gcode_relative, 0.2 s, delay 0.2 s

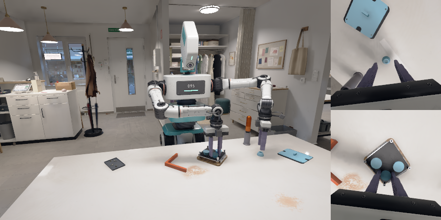R 436 51 47, 0 1 -100, 5 100 1, 37. L 433 353 63, 0 0 -100, 87 -49 0, 62. Base. Camera 1289 -387 535, -96 17 -24, 18 98 -2

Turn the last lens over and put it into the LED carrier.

T1 G91 G1 X0.7 Y0.8 Z4.3 A0.0 B0.0 C0.0 S48.1
T2 G91 G1 X-0.1 Y-0.1 Z-2.9 A0.0 B0.0 C0.0 S55.0
